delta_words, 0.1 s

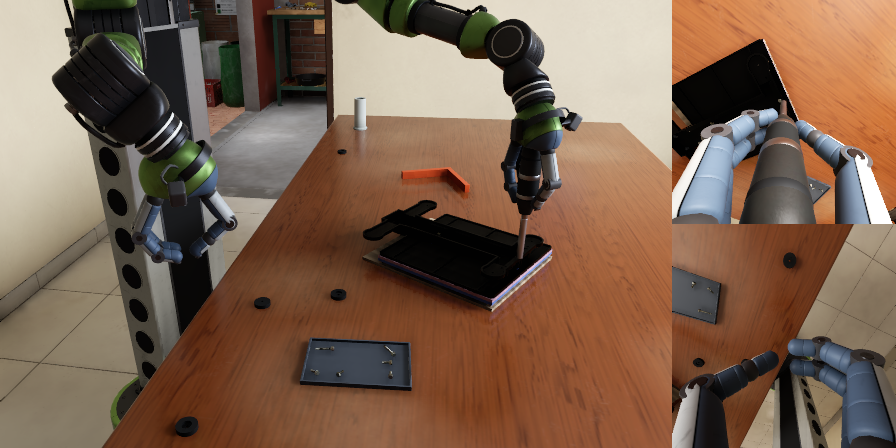R -197 339 628, -4 100 -3, -95 -5 -32, 9, tips 0 -14 130, 12 13 131, -12 13 131. L 309 351 841, 4 100 1, 32 -1 -95, 20, tips 0 19 144, 12 -15 146, -12 -20 146. Base. Camera 511, -1 42 91, 100 2 0

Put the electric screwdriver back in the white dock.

R right 0 open 1t500501500i500499500m500499500 L up 1 away 2 tipaway 0 close 15t500469482i500520491m500528488 B500500500
